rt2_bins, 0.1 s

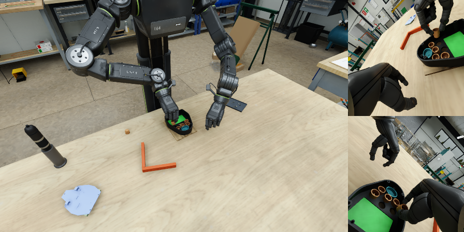R 463 -163 63, 17 0 -98, 98 3 17, 5, tips 12 27 104, 13 51 105, 5 37 55, -8 35 49, -18 34 45. L 558 -30 44, 0 0 -100, -49 87 0, 18, tips 13 -18 104, 12 -61 105, 5 -37 62, -8 -34 56, -18 -33 50. Base. Camera 944 -423 617, -63 34 -70, 49 87 -1

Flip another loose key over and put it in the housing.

0 128 128 128 128 128 128 255 128 128 128 128 128 128 128 128 128 128 128 128 128 128 128 128 128 128 128 128 128 199 128 128 128 128 128 128 128 128 128 128 128 128 128 128 128 128 128 128
